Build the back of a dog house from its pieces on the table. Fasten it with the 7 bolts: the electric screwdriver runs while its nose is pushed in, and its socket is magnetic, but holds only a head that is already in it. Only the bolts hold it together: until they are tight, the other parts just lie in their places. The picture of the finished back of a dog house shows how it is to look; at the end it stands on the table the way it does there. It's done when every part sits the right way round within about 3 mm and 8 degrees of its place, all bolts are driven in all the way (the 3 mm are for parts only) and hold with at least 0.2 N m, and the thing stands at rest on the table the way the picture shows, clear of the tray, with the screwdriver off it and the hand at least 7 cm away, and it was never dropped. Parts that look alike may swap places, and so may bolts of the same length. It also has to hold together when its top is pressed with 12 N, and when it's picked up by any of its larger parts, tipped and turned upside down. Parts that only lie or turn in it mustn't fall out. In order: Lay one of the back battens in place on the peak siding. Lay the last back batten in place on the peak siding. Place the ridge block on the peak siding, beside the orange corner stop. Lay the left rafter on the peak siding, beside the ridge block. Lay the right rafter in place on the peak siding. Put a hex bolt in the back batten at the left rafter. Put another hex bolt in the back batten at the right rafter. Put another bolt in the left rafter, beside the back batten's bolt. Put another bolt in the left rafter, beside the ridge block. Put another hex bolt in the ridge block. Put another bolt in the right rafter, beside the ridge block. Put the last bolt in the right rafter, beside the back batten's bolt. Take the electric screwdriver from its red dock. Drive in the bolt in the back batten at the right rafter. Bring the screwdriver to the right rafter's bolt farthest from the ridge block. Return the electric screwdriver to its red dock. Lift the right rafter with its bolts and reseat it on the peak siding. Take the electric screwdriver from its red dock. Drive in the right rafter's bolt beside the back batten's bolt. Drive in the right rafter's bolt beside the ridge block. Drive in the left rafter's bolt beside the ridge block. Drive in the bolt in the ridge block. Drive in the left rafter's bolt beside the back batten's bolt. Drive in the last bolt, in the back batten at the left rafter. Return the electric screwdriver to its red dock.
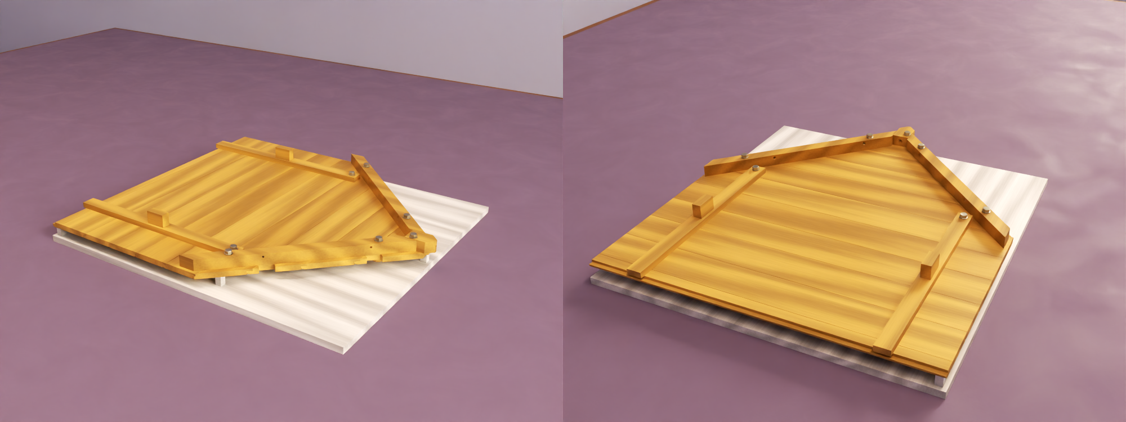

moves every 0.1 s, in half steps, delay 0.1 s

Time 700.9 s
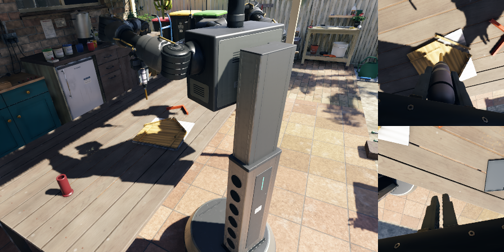C531 R530621604501600500490500600007e584529616 L428608567501600500584499554032e414529509

R502470500e494468514 L500468500e488464508
R502480500e496478514 L500480500e488478508
Re496490512 L500490500e490488506
R500498500
hold
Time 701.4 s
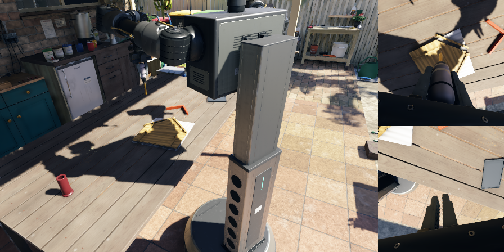C531 R530614604501600500490500600007e584522617 L428601567501600500584499554032e413521510

hold
hold
hold
hold
hold
hold
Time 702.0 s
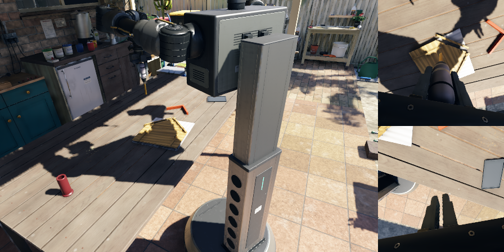C531 R530614604501600500490500600007e584522617 L428601567501600500584499554032e413521510

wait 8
L496498496
L482500486e490490484
L462502472500498500500e480478470
L438502457500496500500e472466456
L420504449e468464446
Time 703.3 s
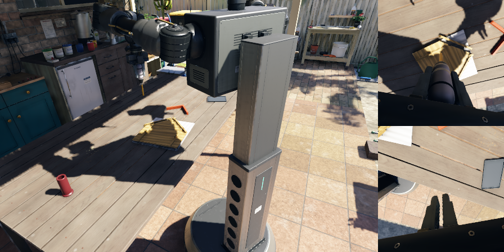C531 R530614604501600500490500600007e584522617 L423602564501600500584499555032e411519507

L413510443500496500500
L413514443500496500500
L411516443500496500500
L409516441500496500500e469506444
L409516437500496500500
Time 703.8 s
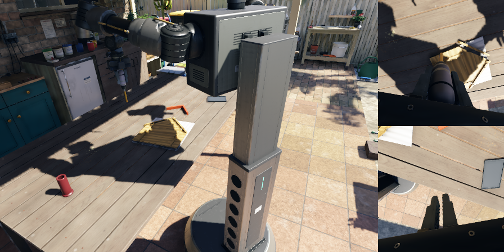C531 R530614604501600500490500600007e584522617 L400606549501600500582499558032e402517493

L411514435502496502500
L413514433500496502500
L417512433500496500500
L421512433500496500500
L427512431500496502500
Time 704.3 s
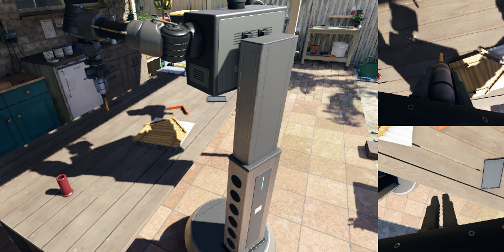C531 R530614604501600500490500600007e584522617 L376610532501600501580499561032e395519479

L433514425500496502500
L439514419500494500500
L445514412
L453514406500496500500
L463514398500496502500
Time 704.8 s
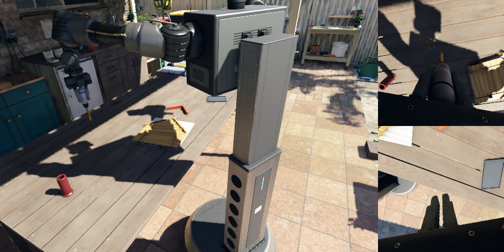C531 R530614604501600500490500600007e584522617 L359614512501600501577499564032e391523465

L475512392500494502500
L485510390
L495508390500496500500
L501506394500496500500e509520398
L505508394500496500500
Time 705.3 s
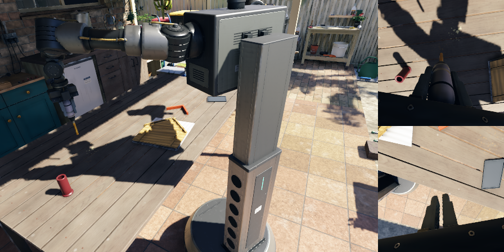C531 R530614604501600500490500600007e584522617 L354618483500600501575499567032e390525441

L505510394500496500500
L503510396500496500500
L503514394500496500500
L503514394500496500500e527520422
L503514394500496500500
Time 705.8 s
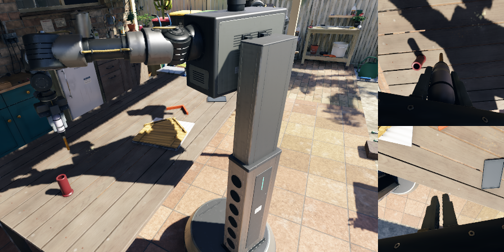C531 R530614604501600500490500600007e584522617 L355621456500600502572499569032e395532416

L501514398500496500500
L503520404500496500500
L503526418500496500500
L502532452
L502528480
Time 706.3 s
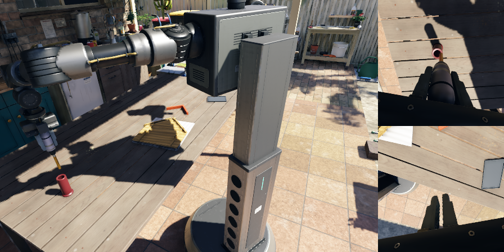C531 R530614603501600500490500600007e584522617 L355627431500600502570498572032e402537400

L500514498
hold
hold
hold
L502498500
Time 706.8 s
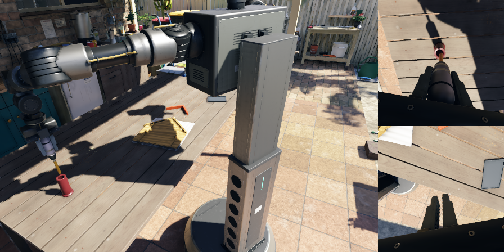C531 R530614604501600500490500600007e584522617 L355630431500600502570499572032e403538399

hold
hold
hold
hold
hold
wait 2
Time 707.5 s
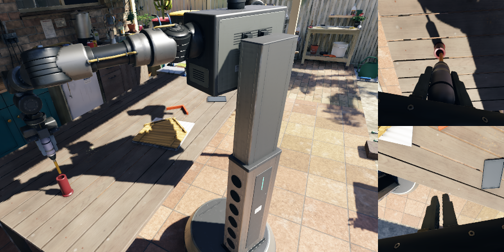C531 R530614604501600500490500600007e584522617 L355630430500600502570499572032e403538399

hold
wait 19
L500508498498500500500
L500522496496500500500
L500538496496500500500
L500550498
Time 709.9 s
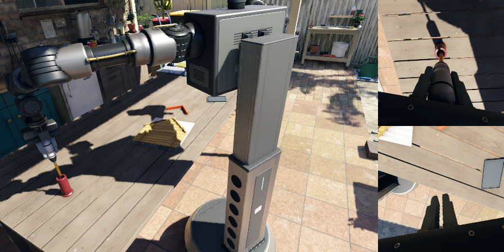C531 R530614604501600500490500600007e584522617 L355634430500600500570500572032e402538401

L502554500e490514522
L504554500
L502556500
L500554502e488520528
L500544502
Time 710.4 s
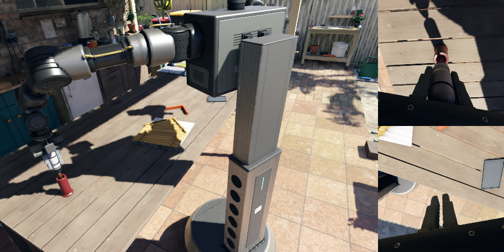C531 R530614604501600500490500600007e584522617 L355649430501600499570500572032e399541407

L500532500
L498520502
L500512500
L500508498
L500508498
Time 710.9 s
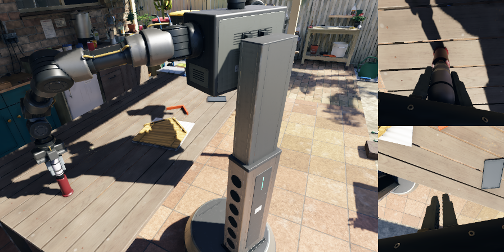C531 R530614604501600500490500600007e584522617 L355656430500600500570500572032e397544411

L500506500
hold
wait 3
L500500500500500500516
hold
hold
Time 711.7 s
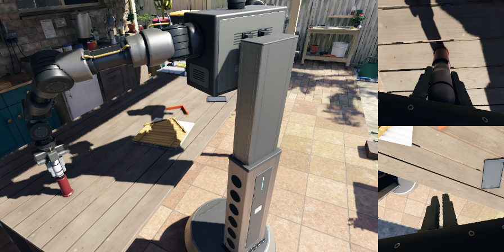C531 R530614604501600500490500600007e584522617 L355658430501600499570500572032e396545412

hold
hold
hold
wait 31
L500494500
L500478498
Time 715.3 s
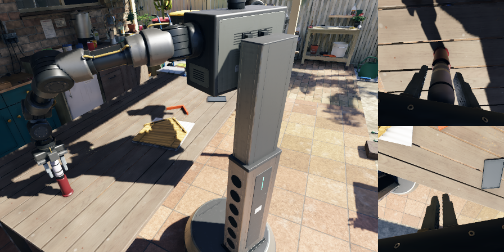C531 R530614604501600500490500600007e584522617 L355658430500600499570500572048e396545412

L500460498
L498438498
L500426500
L504420502
L512422514
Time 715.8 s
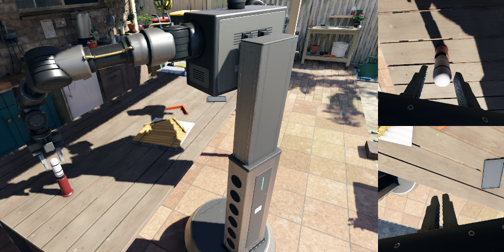C531 R530614604501600500490500600007e584522617 L355644430500600500570500572048e399541406

L526436540
L541454564
L551476584
L557494591
L559500593
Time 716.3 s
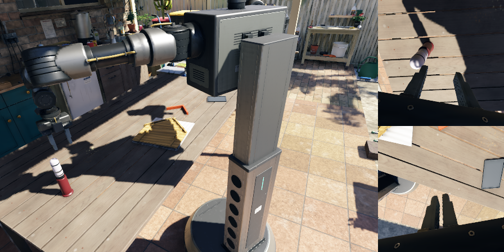C531 R530614604501600500490500600007e584522617 L364631444500600500570500572048e401538402

L559500591
L559498591
L559496589e476494554
L557498587
L555498590
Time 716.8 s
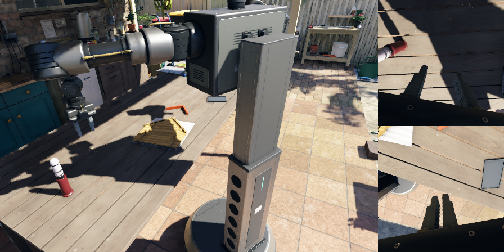C531 R530614604501600500490500600007e584521617 L379631467500600499570501572048e396538414

L557498591
L557494595e479494584
L557496593
L557498591
L555502584
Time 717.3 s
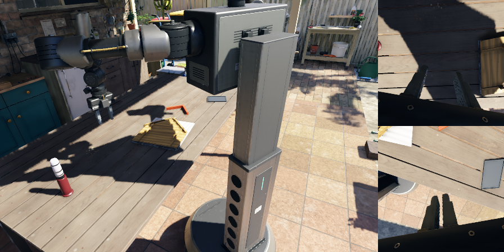C531 R530614604501600500490500600007e583521617 L394630491500600499570500572048e390537434

L551500576e495500584
L539502558
L528500540
L514500520
L504502504
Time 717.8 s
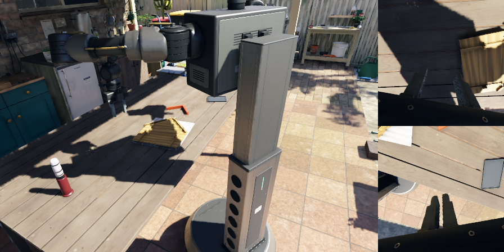C531 R530614604501600500490500600007e584522617 L405631507500600499570500572048e389538454

hold
hold
hold
R500500500 L500498500 B500500503
R492500498500498500500 L498498490500498500500 B500500513
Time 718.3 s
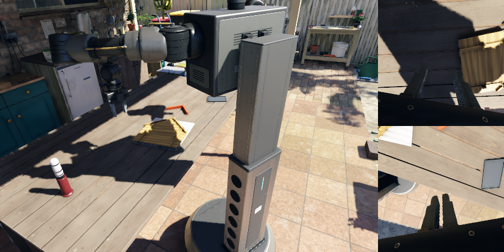C531 R530614604501600500490500600007e584522617 L405631507500600499570500572048e389538455

R474500494500494500500 L494500470500494500500 B500500528
R452498490500490500500 L488502446502490500500 B500500543
R438496483500488500500 L487502434502488500500 B500500556
R440496479502488500500 L489502434500488500500 B500500565
R454500480502490500500 L496500444500490500500 B500500571
